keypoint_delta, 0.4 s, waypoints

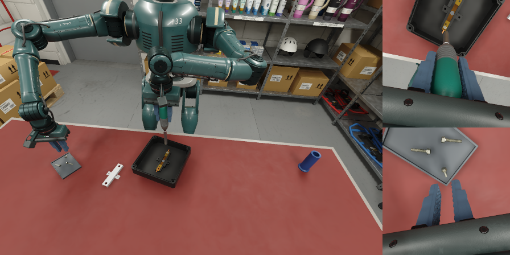R -523 626 465, 0 100 0, -99 0 -14, 17. L -75 422 463, 0 100 0, -100 0 8, 30. Base. Camera 677, 4 71 70, 100 -5 0

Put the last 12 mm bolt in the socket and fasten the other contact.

R501505493505500501496500499 L500499500529500498471500503 B500500500
